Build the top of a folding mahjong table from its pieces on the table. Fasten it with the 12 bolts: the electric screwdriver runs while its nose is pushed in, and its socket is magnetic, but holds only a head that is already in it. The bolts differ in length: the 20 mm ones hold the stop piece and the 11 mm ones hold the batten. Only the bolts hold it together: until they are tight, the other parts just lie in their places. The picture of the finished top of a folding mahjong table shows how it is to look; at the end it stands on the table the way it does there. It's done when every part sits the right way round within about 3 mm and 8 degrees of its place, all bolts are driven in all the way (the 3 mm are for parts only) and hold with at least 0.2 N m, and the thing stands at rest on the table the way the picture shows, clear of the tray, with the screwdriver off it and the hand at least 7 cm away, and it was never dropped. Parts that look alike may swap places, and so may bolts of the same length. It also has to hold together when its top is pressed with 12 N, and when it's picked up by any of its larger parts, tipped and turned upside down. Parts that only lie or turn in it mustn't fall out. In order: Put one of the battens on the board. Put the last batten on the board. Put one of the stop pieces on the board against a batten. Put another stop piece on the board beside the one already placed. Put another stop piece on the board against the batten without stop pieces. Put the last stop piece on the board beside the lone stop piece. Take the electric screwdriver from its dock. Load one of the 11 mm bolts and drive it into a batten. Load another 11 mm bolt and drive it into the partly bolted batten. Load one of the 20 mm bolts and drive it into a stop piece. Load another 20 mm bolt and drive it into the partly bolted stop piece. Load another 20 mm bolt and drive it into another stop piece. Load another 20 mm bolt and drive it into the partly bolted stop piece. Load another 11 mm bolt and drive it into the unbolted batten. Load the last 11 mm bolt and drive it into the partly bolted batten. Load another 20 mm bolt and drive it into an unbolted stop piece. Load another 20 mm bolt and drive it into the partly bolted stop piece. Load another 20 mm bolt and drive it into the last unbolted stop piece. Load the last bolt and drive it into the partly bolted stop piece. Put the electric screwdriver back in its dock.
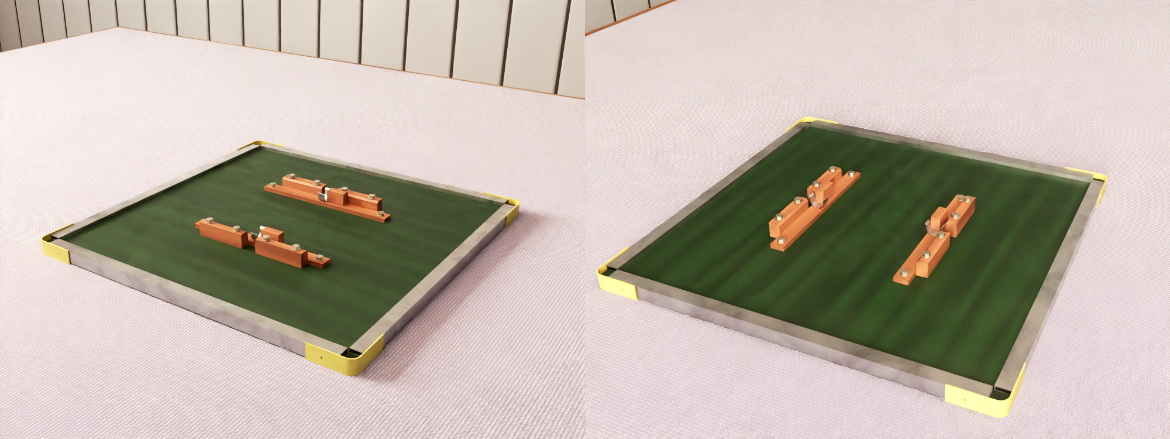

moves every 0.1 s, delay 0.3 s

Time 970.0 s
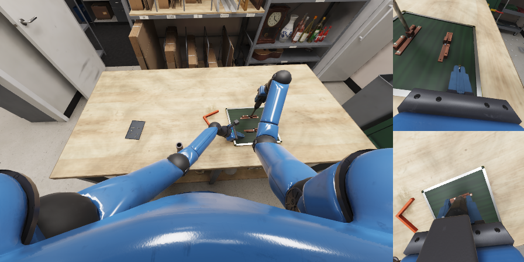C559 R600654399505594534599499488037e574631309 L577691354585553506507501400002e481635290

R472483500 L493494503501499499500
R460487500 L486487507502498497500
R453489499 L476482512503497494500
R451489498 L468481516504495491500
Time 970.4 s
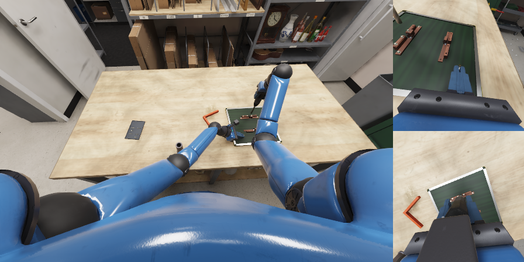C559 R596648399505594534599499488037e573629311 L576691354584553506507501400002e481635290

R451489498 L462482518504494490500
R452490498 L459483520505494490500
R453491498 L458483522505494491500
R453491499 L457483522505493491500
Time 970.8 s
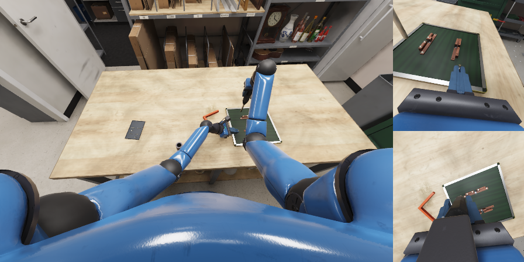C559 R574642399505594534599499488037e564630312 L564683361589544514514505401002e473641286

R452490499 L456485521504493491500
R452489499 L456489521504493492500
R452489499 L456493522503493493500
R453490499 L455497522501492493500
